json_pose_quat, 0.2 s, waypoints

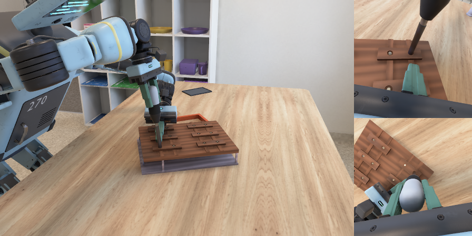R 540 -59 982, 25 -4 -97, -23 -97 -2, 36. L 540 -15 835, 16 -82 -55, -98 -18 -3, 0. Base. Camera 837 -894 1286, -24 90 -38, 97 25 -1
{"right": {"position": [0.540, -0.059, 0.982], "rotation": [0.006, 0.985, -0.118, 0.126], "gripper": 0.036}, "left": {"position": [0.540, -0.015, 0.835], "rotation": [0.293, 0.672, -0.570, 0.370], "gripper": 0.000}, "base": [0.000, 0.000, 0.000]}

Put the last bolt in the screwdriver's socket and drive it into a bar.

{"right": {"position": [0.541, -0.060, 0.977], "rotation": [0.000, 0.986, -0.121, 0.117], "gripper": 0.000}, "left": {"position": [0.538, -0.014, 0.808], "rotation": [0.285, 0.684, -0.576, 0.344]}}
